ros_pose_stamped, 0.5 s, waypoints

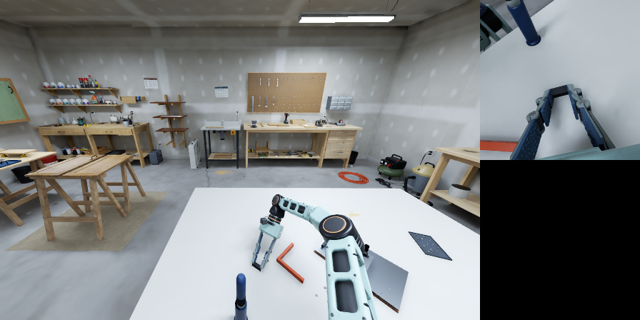R 517 48 25, -56 41 -71, 59 81 0, 31. Base. Camera 13 135 721, 93 0 -37, 0 -100 0
pose: {position: {x: 0.5173, y: 0.0478, z: 0.0251}, orientation: {x: -0.287, y: -0.880, z: -0.118, w: 0.359}}
gripper: {position: 0.0312}
base: {forward: 0.0000, left: 0.0000, turn_left: 0.000}

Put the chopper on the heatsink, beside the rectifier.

pose: {position: {x: 0.5283, y: 0.0537, z: 0.0838}, orientation: {x: -0.338, y: -0.924, z: -0.027, w: 0.176}}
gripper: {position: 0.0223}
base: {forward: -0.0001, left: 0.0002, turn_left: 0.000}
